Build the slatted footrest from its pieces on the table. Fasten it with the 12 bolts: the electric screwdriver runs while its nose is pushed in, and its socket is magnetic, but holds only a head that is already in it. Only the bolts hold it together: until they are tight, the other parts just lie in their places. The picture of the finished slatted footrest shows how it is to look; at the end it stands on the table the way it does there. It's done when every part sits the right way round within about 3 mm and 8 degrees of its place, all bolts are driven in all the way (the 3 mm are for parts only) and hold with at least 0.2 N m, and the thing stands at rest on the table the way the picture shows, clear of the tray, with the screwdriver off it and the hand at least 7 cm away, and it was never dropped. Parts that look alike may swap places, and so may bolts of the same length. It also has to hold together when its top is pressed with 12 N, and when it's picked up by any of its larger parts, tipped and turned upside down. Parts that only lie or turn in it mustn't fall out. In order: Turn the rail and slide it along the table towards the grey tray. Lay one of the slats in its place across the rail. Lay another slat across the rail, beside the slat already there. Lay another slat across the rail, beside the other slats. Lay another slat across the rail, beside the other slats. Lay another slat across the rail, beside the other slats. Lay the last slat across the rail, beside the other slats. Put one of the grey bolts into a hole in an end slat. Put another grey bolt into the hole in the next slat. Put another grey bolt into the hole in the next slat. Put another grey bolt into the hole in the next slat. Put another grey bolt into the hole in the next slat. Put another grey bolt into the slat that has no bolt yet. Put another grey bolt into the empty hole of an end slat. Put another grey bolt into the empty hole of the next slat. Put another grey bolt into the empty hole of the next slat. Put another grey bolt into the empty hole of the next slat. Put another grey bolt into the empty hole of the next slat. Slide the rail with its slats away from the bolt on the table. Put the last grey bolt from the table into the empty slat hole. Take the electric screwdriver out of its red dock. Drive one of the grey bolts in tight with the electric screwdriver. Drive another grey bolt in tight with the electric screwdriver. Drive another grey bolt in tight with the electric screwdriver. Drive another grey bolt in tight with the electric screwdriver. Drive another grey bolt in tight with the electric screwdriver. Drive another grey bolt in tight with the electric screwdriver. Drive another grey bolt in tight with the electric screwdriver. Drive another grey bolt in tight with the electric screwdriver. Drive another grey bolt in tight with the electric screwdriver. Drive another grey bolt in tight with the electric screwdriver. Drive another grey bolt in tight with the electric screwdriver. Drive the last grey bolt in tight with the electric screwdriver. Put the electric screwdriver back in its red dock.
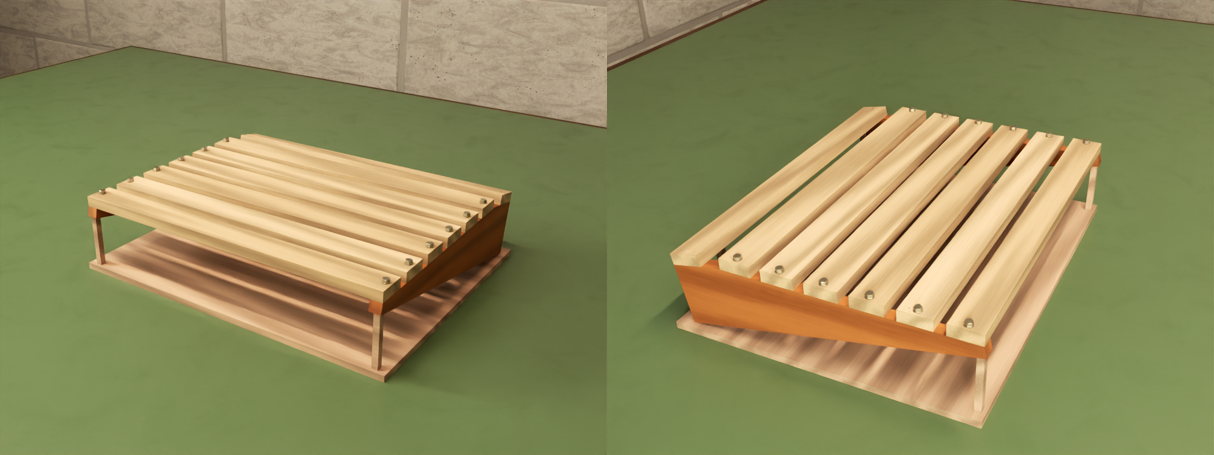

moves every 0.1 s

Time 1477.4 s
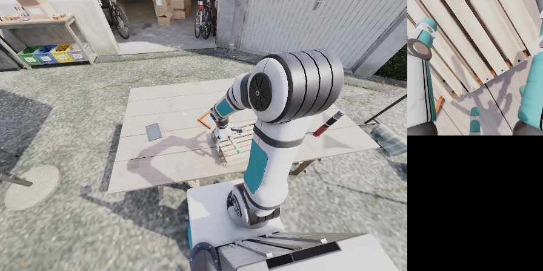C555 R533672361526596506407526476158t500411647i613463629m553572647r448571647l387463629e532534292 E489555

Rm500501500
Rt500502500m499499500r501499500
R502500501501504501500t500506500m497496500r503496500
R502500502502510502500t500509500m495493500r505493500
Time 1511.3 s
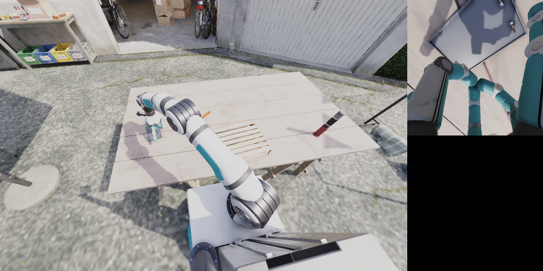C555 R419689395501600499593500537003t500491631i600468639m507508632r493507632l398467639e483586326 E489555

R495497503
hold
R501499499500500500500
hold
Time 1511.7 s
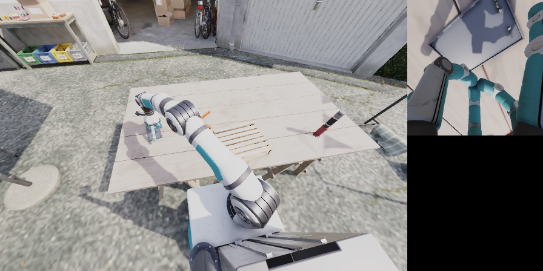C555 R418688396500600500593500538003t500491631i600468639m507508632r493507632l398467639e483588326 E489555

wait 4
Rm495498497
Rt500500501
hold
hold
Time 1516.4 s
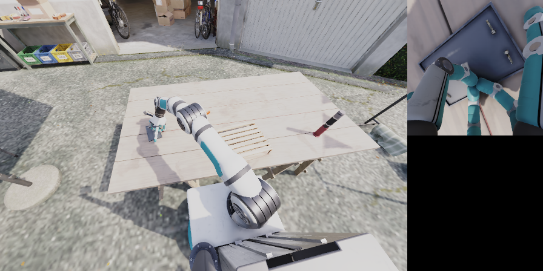C555 R413702401466593486586537535001t500492632i596469641m506506632r493506632l397466638e488599336 E489555

R506501501499500503500t500500499
R506499501498500504500i500500499r505502499l502501501
R506497501498500504500i501500499m496502499l502501501
R506496501498500504500t500501500l502501501
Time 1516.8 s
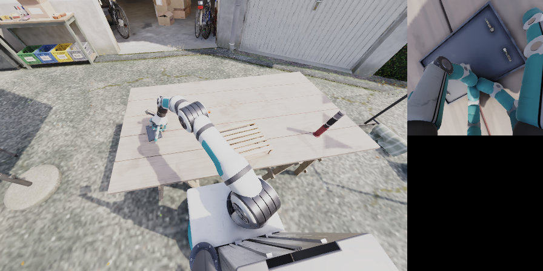C555 R415701402461591484584542534002t500491631i595469642m507506632r493506632l401468640e491598336 E489555

R506496501498500504500l503501501
R507498501i501499499l502500501
R506500501501500498500m495500498
R503503501503500494500t500500501
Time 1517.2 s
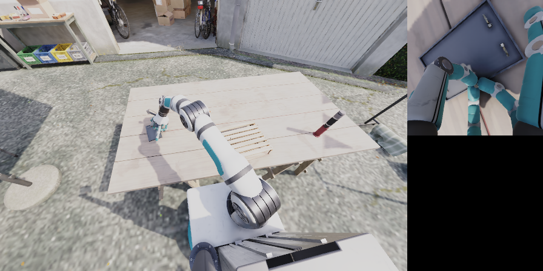C555 R416701402461591484584542534004t500491631i596468641m508507633r493506632l403468641e492597337 E489555

R502502500504500490500i501500500
R503502500505500487500
R503502500506500486500l499500500
R502501499506500487500t500502499m499498499r501499500
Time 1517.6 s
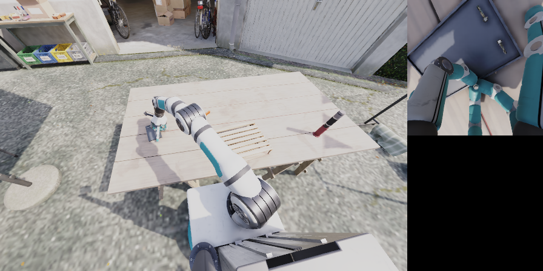C555 R417703403478597490590524536002t500491632i597468641m505508632r495507631l402468641e488599335 E489555

R502501499505500489500
R502500499504500492500
R501498499l500500499
R500494499l499500499
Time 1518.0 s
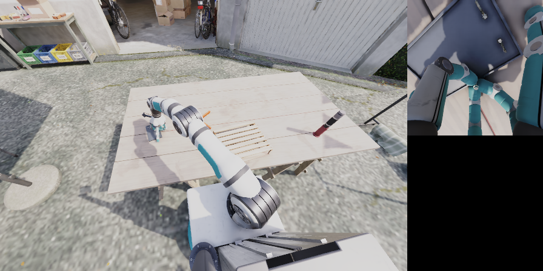C555 R418703403488599495592513537000t500491632i597468641m505507632r495506631l403468641e485600333 E489555

R500488499l500500499
R500483499501500499500
R499481498503499492500t500502499l501500500
R499483497505499487500
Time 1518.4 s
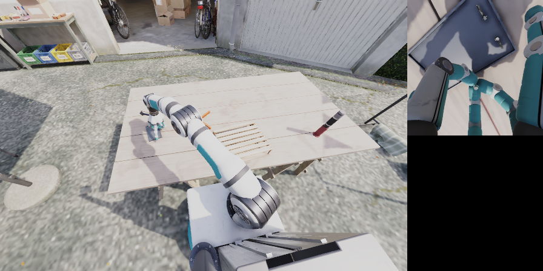C555 R417696403495600497592506538000t500492632i597468641m505507632r495506631l403468640e484599331 E489555

R500489498504500491500
R501495499
hold
hold
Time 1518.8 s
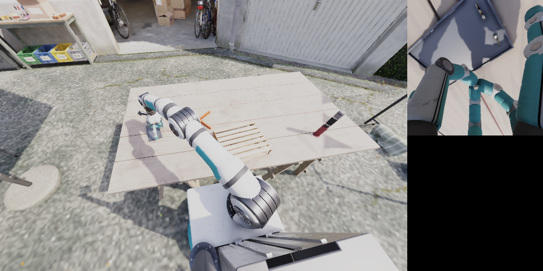C555 R417695403500600500593500538000t500492632i597468641m505507632r495506632l403468640e482600330 E489555

hold
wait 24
Rm498498499
hold
hold
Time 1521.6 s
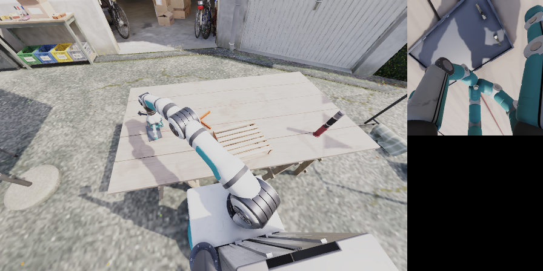C555 R417695403500600500593500538000t500492632i597468641m505507632r495506632l403468640e482600330 E489555

Rr501499499
hold
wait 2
R503498499
R506494497
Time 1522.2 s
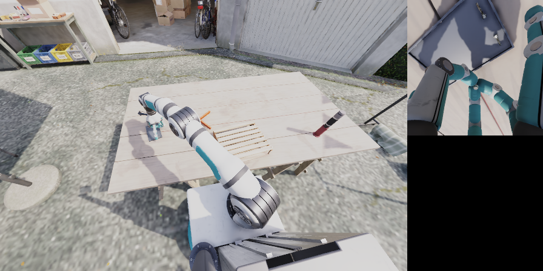C555 R418695403500600500593500538000t500492632i597468641m505507632r495506632l403468640e482599330 E489555

R510489496
R517481493500501500500
R523475491
R528468488
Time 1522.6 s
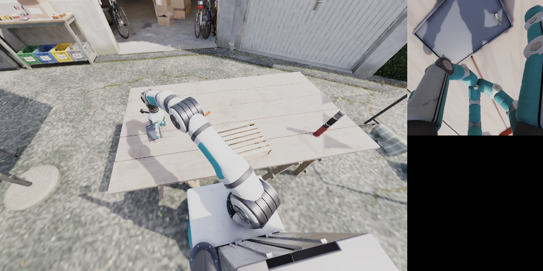C555 R425687400500600500593500537000t500492632i597468641m505507632r495506632l403468640e486587328 E489555

R533466486500501499500
R537467485
R540473484500501500500
R542479482499501500500
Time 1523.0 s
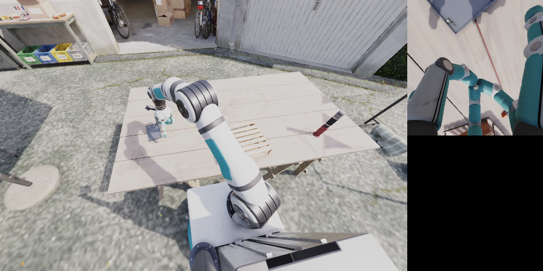C555 R441674393500600500593500536000t500492632i597468641m505507632r495506632l403468640e495566322 E489555

R544485480499502500500
R545491480
R546495480500501499500
R548497480500501499500
